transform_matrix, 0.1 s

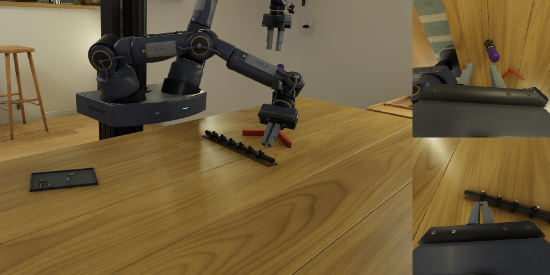R 642 -44 45, 19 -74 -65, -97 -24 0, 6. L 372 339 283, -1 -1 -100, 98 -18 -1, 38. Base. Camera 1264 -976 397, -65 70 -30, 72 69 5
right matrix: 0.155 -0.970 0.186 0.642 -0.630 -0.242 -0.738 -0.044 0.761 -0.003 -0.649 0.045; gripper: 0.006
left matrix: 0.179 0.984 -0.009 0.372 0.984 -0.179 -0.009 0.339 -0.011 -0.007 -1.000 0.283; gripper: 0.038
base: 0.000 0.000 0.000

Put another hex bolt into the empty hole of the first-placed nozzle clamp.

right matrix: 0.155 -0.970 0.186 0.642 -0.630 -0.242 -0.738 -0.046 0.761 -0.003 -0.649 0.044; gripper: 0.000
left matrix: 0.179 0.984 -0.009 0.372 0.984 -0.179 -0.008 0.339 -0.010 -0.008 -1.000 0.283
